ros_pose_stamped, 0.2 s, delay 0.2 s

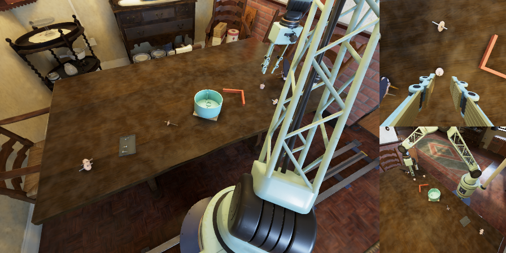R 640 -617 142, -1 2 -100, 30 95 2, 40. Base. Camera 48 179 670, 56 -25 -79, -41 -91 0
pose: {position: {x: 0.6396, y: -0.6169, z: 0.1418}, orientation: {x: -0.153, y: -0.988, z: -0.011, w: 0.006}}
gripper: {position: 0.0401}
base: {forward: 0.0000, left: 0.0000, turn_left: 0.000}

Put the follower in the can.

pose: {position: {x: 0.6386, y: -0.6268, z: 0.1116}, orientation: {x: -0.157, y: -0.988, z: -0.003, w: 0.004}}
